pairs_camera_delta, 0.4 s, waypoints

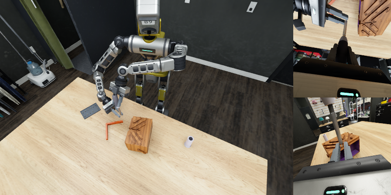R -179 115 955, 71 58 -39, -70 57 -43, 13. L -178 35 841, -27 87 41, 83 42 -37, 29. Base. Camera 1000, -3 -62 -78

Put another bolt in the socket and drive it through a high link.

R: position x=-35 y=-14 z=+27 rotation rx=+3.9 ry=-2.1 rz=+1.6 | L: position x=+24 y=-20 z=-26 grip=-10 | base forward=+0 left=+0 turn_left=+0.0
